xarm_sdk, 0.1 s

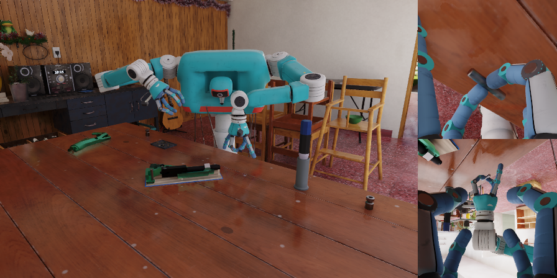R 389 -152 989, 0 71 -70, -71 50 50, 58, tips 0 -36 123, 35 0 124, 0 36 123, -35 0 123. L 397 101 808, 0 -1 -100, 79 -61 1, 3, tips 0 8 111, 83 0 119, 0 -9 111, -76 0 122. Base. Camera 1515 171 1216, -94 -16 -30, -16 99 -2
right.set_servo_cartesian([389.0, -152.5, 989.3, 144.6, 30.2, -145.0])
right.set_gripper_position(390)
right.move_thumb(0.0, -35.7, 123.0)
right.move_index(35.3, 0.0, 123.5)
right.move_middle(0.0, 35.6, 123.3)
right.move_ring(-35.4, 0.0, 123.1)
left.set_servo_cartesian([397.3, 101.5, 807.9, 179.6, 0.6, 52.5])
left.set_gripper_position(23)
left.move_thumb(0.0, 8.2, 110.5)
left.move_index(83.0, 0.0, 118.8)
left.move_middle(0.0, -8.6, 110.5)
left.move_ring(-75.9, 0.0, 121.8)
base.move(0.0, 0.0, 0.0)

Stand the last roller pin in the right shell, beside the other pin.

right.set_servo_cartesian([389.0, -152.4, 989.4, 144.6, 30.2, -145.0])
right.set_gripper_position(388)
right.move_thumb(0.0, -34.9, 123.0)
right.move_index(34.7, 0.0, 123.5)
right.move_middle(0.0, 36.1, 123.3)
right.move_ring(-34.8, 0.0, 123.0)
left.set_servo_cartesian([395.5, 87.4, 833.8, 177.6, 3.8, 57.0])
left.set_gripper_position(0)
left.move_thumb(0.0, 3.9, 107.3)
left.move_index(85.5, 0.0, 117.5)
left.move_middle(0.0, -1.0, 105.0)
left.move_ring(-75.5, 0.0, 122.0)
